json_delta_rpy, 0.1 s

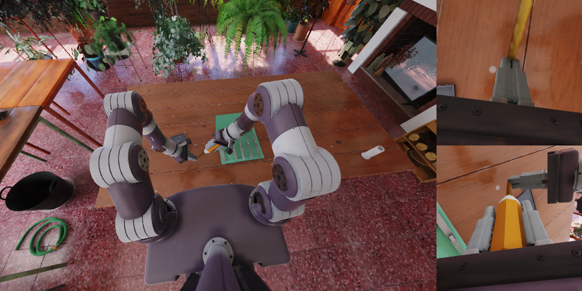R 372 -15 941, 1 64 -77, 1 77 64, 35. L 372 88 838, -1 -56 -83, -100 0 1, 1. Base. Camera 9 -8 1593, 49 -6 -87, -12 -99 0

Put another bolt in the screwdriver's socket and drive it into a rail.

{"right": {"position": {"x": 0.6, "y": -1.5, "z": 0.3}, "grip": 0.27}, "left": {"grip": 0.00}}
